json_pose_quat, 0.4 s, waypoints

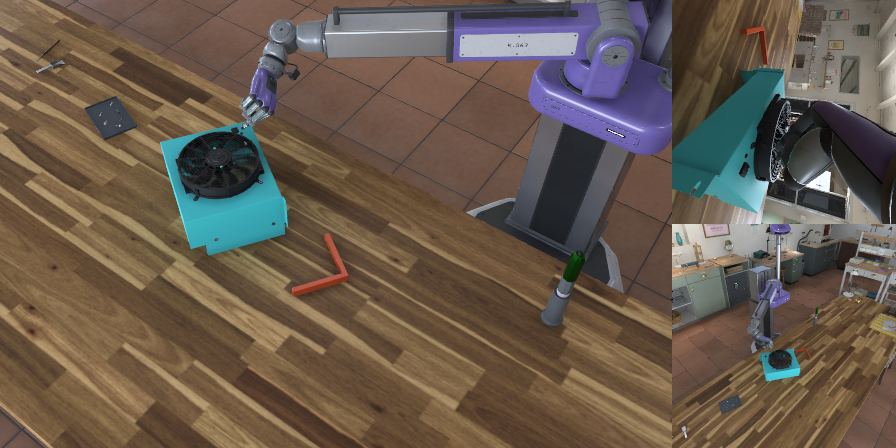R 605 -627 184, 66 -41 -63, 57 82 7, 0, tips 21 44 81, 18 50 119, 6 36 86, -9 31 78, -20 32 71. Base. Camera 1499 287 1344, -52 -37 -77, -58 81 0
{"arm": {"position": [0.605, -0.627, 0.184], "rotation": [0.420, 0.284, 0.856, -0.101], "gripper": 0.000, "thumb": [0.021, 0.044, 0.081], "index": [0.018, 0.050, 0.119], "middle": [0.006, 0.036, 0.086], "ring": [-0.009, 0.031, 0.078], "little": [-0.020, 0.032, 0.071]}, "base": [0.000, 0.000, 0.000]}

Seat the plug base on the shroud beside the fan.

{"arm": {"position": [0.648, -0.555, 0.195], "rotation": [0.291, 0.340, 0.892, -0.068], "thumb": [0.021, 0.045, 0.080], "middle": [0.006, 0.036, 0.087], "ring": [-0.009, 0.031, 0.077]}}
